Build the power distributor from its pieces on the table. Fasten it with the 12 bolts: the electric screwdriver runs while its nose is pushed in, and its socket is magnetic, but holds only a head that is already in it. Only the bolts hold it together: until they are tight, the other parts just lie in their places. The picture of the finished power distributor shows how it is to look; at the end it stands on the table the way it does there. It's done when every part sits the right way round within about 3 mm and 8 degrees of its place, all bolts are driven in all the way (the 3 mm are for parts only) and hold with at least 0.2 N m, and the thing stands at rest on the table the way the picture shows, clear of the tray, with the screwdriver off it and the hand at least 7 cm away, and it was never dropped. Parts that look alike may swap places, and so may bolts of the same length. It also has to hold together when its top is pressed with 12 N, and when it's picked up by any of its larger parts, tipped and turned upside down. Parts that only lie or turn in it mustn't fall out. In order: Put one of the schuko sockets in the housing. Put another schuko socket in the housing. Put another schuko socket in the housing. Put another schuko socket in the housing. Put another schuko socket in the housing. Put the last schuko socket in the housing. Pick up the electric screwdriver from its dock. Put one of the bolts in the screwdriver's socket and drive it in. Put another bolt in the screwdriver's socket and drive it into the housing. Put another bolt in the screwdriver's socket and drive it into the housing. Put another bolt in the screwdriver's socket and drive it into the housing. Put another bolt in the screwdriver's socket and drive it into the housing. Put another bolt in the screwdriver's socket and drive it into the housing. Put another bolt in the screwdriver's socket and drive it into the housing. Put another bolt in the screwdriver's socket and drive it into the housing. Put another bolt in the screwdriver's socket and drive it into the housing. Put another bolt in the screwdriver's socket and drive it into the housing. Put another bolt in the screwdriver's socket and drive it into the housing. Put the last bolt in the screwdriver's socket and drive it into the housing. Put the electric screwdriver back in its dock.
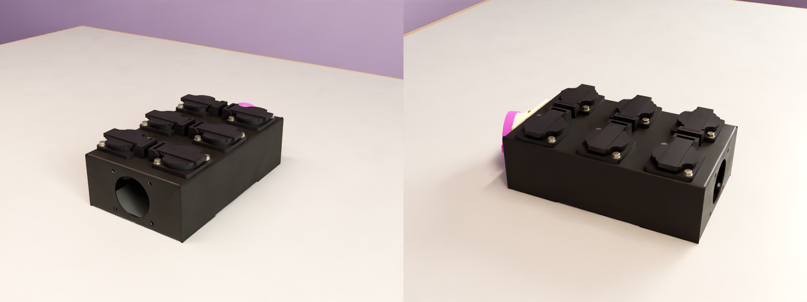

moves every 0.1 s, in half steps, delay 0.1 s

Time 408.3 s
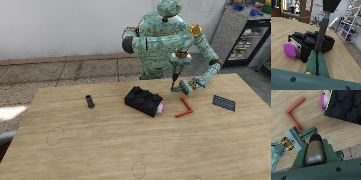C546 R566638415501600500400501506034e496595428 L567675415403508479479500598003e668663480

hold
hold
hold
R499506503
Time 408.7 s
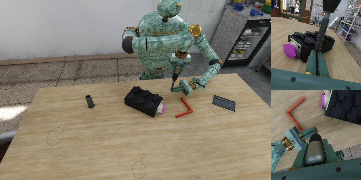C546 R566639415501600500400501506034e496595428 L567675416403508479479500598004e668663480

hold
R499506503
hold
hold
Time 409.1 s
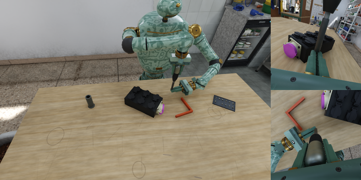C546 R566639415501600500400501506034e496595428 L567675416403508479479500598004e668663480

Re495468510
Le497508503
hold
hold
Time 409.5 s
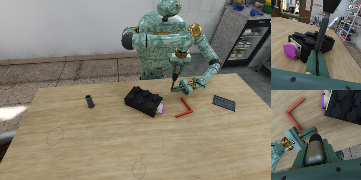C546 R566639415501600500400501506034e496591429 L567676416403508479479500598003e667664480

hold
hold
hold
R500506500
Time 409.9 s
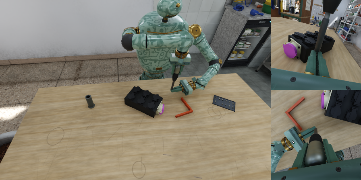C546 R566639415501600500400501506034e496591429 L567675416403508479479500598004e667664480

hold
hold
hold
hold
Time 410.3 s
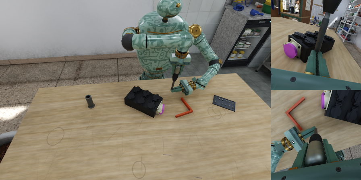C546 R566639415501600500400501506034e496591429 L567675416403508479479500598004e667664480

hold
hold
hold
hold
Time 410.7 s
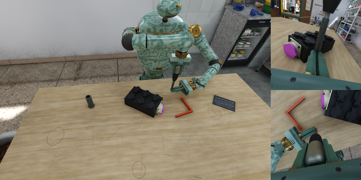C546 R566639415501600501400501506034e496591429 L567675415403508479479500598004e667664480

hold
hold
hold
hold
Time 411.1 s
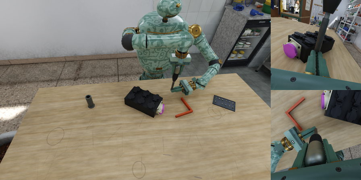C546 R566639415501600500400501506034e496591429 L567675416403508479479500598003e667664480

hold
hold
hold
hold
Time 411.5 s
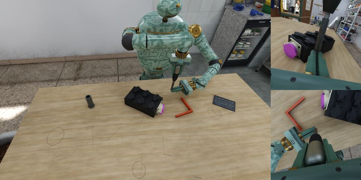C546 R566639415501600501400501506034e496591429 L567675416403508479479500598003e667664480

hold
hold
hold
hold
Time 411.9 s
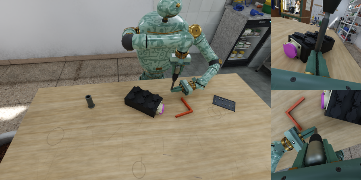C546 R566639415501600500400501506034e496591429 L567675416403508479479500598004e667664480

hold
hold
hold
hold
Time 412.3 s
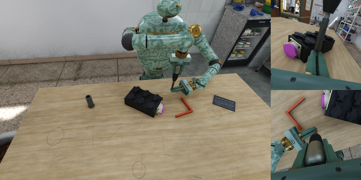C546 R566639415502600501400502506034e496591429 L567675415403508479479500598003e667664480

hold
hold
hold
hold
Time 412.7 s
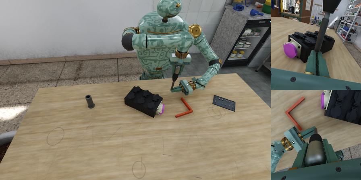C546 R566639415501600500400501506034e496591429 L567675415403508479479500598003e668664480

hold
hold
hold
hold
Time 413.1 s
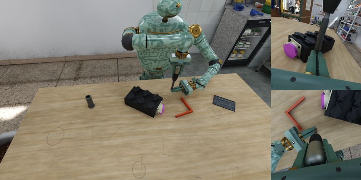C546 R566639415502600501400501506034e496591429 L567675416403508479479500598003e667664480

hold
hold
hold
hold
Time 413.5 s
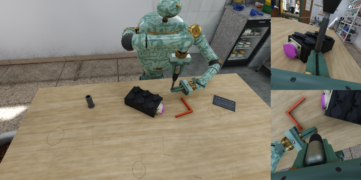C546 R566639415502600501400502506034e496591429 L567675416403508479479500598003e667664480

hold
hold
hold
hold
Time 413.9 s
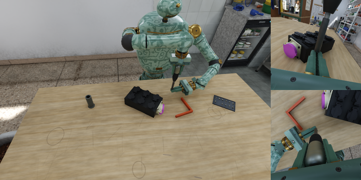C546 R566639415502600501400502506034e496591429 L567675415403508479479500598004e667664480

hold
hold
hold
L499494503499498503514
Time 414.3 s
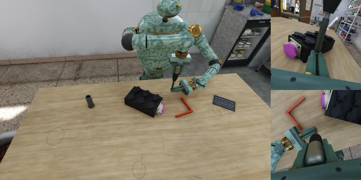C546 R566639415502600501400502506034e496591429 L567675415403508479479500598004e667664480

L499496503501500502512
hold
L512502504
L531502507
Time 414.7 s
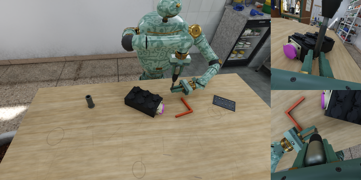C546 R566640415501600501400501506034e496592429 L569675416403507479479500598016e668664481

R494488500 L551504510490502495500
R482478498 L565506511473506487500
R458478493 L561506508455512479500
R430486487 L549506504440516472500
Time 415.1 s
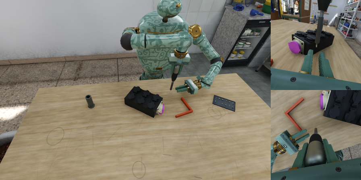C546 R560637414502600500400502506034e492590429 L581676417403513482485525596016e673662486

R412494483 L538508498431516467500
R407494483 L535506495428518464500
R409494482 L535504497428520466500
R409496482 L537506496428524466496
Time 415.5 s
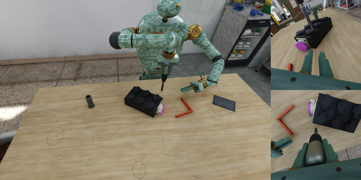C546 R543636410502600500400502506034e475590432 L588677416405527484506567574016e676659488

R408496480 L537506496431528467500
R408494480 L535506497434532468500
R408494480 L536506499434534468500
R408494480 L538504498435536466500
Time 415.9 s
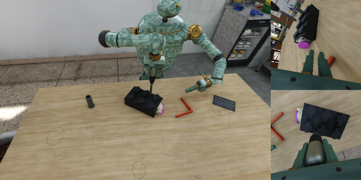C546 R524636406502600501400502506034e460591439 L596678415410542487537588529012e677657488

R408496480 L538504498436538467500
R408496480 L537504496438540469503
R416496484 L536506499440544468500
R428498486 L538504498443548469496
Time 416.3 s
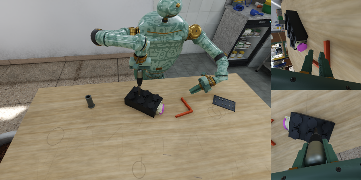C546 R505636401502600501400502506034e449592446 L604679414419558489558577474015e679655487

R446506489 L538504498444550468495
R469518493 L537504496444550468500
R488524498 L538504498447552469500
R498520501 L538504498450556470500
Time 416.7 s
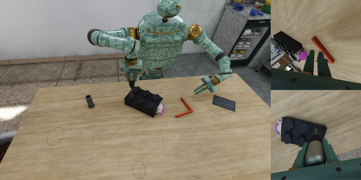C546 R497640399501600501400501506034e445594449 L612680413430571492553543427009e679653486

R501512502 L538504498451558470500
L538504498454562471500
L540504497459564471500
L540504497459564471500
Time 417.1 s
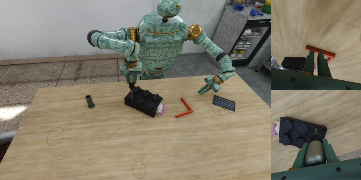C546 R497642399501600501400501506034e444595448 L620681413444582494518505402009e679652483

L538502498461564472500
L540500497463566472500
L540502497466568473500
L540504497471572475500
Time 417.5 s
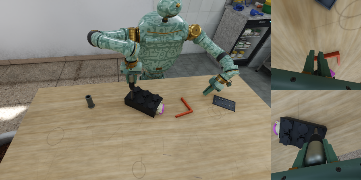C546 R497642399501600501400501506034e444595448 L628682412459591494468479407009e678651482

L538502498473574476500
L538502498475574475500
L538502498477572475500
L538502498480570476500
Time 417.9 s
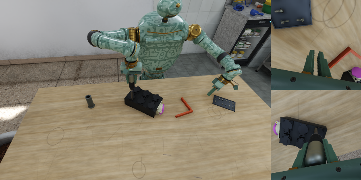C546 R497642399501600501400501506034e444595448 L636682412473596496422475443009e677650479

L536502499483568479500e493506492
L534500499488564481500
L532500500493562481500
L532500498495562483500
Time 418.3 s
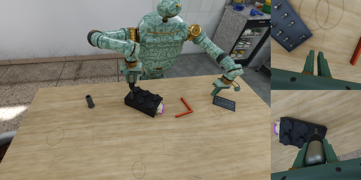C546 R497642399501600501400501506034e444595448 L645683412487599497401486495009e676651477

L532502498495562483500
L532500498495562483500
L527506498496556484500e497500499
L523516498497546486500
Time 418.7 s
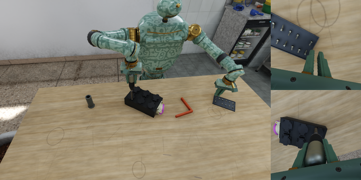C546 R497642399501600501400501506034e444595448 L650684411496600498406497533009e675650476

L517528500496532491500
L511538500498518494500
L504540500499508498500
L501536502
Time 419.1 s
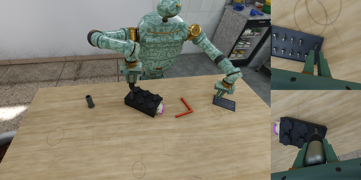C546 R497642399501600501400501506034e444595448 L653691411500600497412501548009e672656477

L501524502
hold
hold
hold
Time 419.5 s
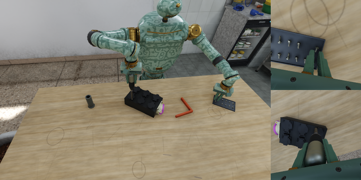C546 R497642399501600501400501506034e444595448 L653694411500600497412502548009e671658478

hold
hold
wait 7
L498502501
L501502502499502498500
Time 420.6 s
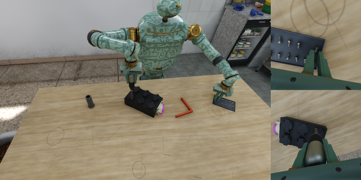C546 R497642399501600501400501506034e444595448 L653694411500600497412502548009e671658478

L501504502
L501506502
L498508501
L500506500
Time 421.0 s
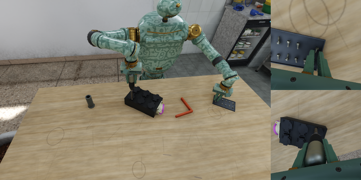C546 R497642399501600501400501506034e444595448 L653696411501600497413502549009e671659478

L501506502
L501506502
L501504502
L500502500
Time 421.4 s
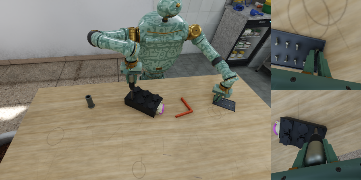C546 R497642399501600501400501506034e444595448 L653697411501600497413502549010e670660479

hold
hold
L501502502
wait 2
Le526466500
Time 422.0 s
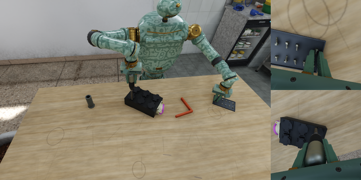C546 R497642400501600501400501506034e444595448 L653697411501600497413502549009e670660479

L501502502500500500497
L501500502
hold
L500498500
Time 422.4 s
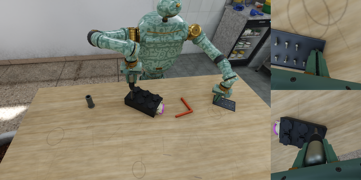C546 R497642399501600501400501506034e444595448 L653698411501600497413502549004e674655479

L502500499
hold
hold
hold
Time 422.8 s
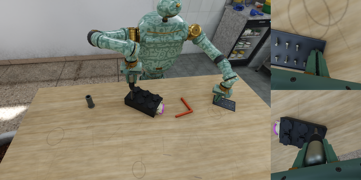C546 R497642399501600501400501506034e444595448 L653698411501600497413502549004e674655479

L501502502
L501504502
L501506502
hold
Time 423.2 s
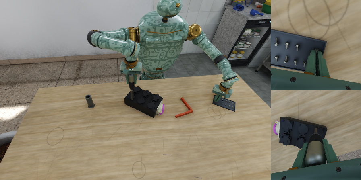C546 R497642399501600501400501506034e444595448 L653698411501600497413502549004e674656479

L500504500
L500502500
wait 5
Le521468498
hold
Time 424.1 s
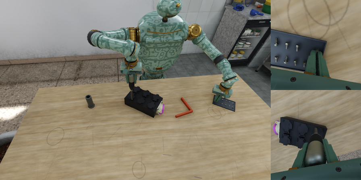C546 R497642400501600500400501506034e444595448 L653698411501600497413502549004e675653479

L501502502500500500497
hold
hold
L500502500500500500506
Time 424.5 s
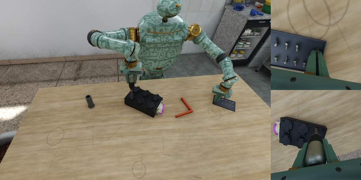C546 R497642400501600501400501506034e444595448 L653698411501600497413502549003e676651479

hold
hold
hold
hold
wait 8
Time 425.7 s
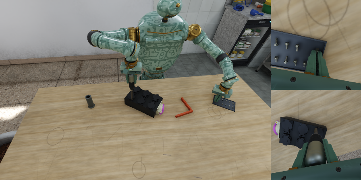C546 R497642400501600501400501506034e444595448 L653698411501600497413502549003e676651479

hold
hold
hold
hold
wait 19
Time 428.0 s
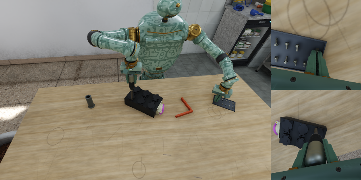C546 R497642400501600501400501506034e444595448 L653698411501600497413502549003e676651479

hold
hold
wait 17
R501500502
R503504501
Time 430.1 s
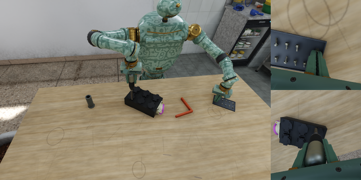C546 R497642400501600501400501506034e444595448 L653698411501600497413502549003e676651479

R502506499
R500508500
R501510502
R501510502
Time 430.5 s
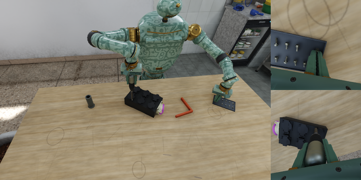C546 R497644400501600501400501506034e444597448 L653698411501600497413502549003e676651479

R500510500
R500508500
R501510502
R500512500
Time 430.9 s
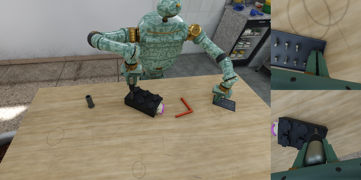C546 R497646400501600500400501506034e444597448 L653698411501600497413502549003e676651479

hold
hold
hold
R500508500
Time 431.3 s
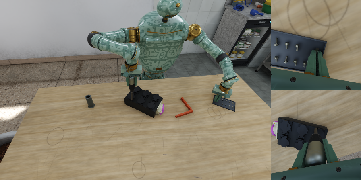C546 R497646400501600501400501506034e444598448 L653698411501600497413502549003e676651479

hold
hold
R498508501
hold
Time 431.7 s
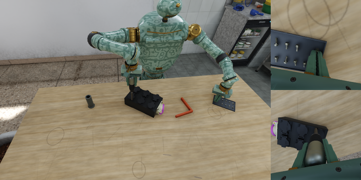C546 R497647400501600500400501506034e444598448 L653698411501600497413502549003e676651479

R500508500
R500508500
hold
R500510500
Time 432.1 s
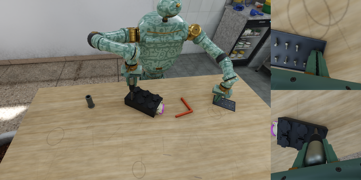C546 R497647400501600500400501506034e444598448 L653698411501600497413502549003e676651479

hold
hold
hold
hold
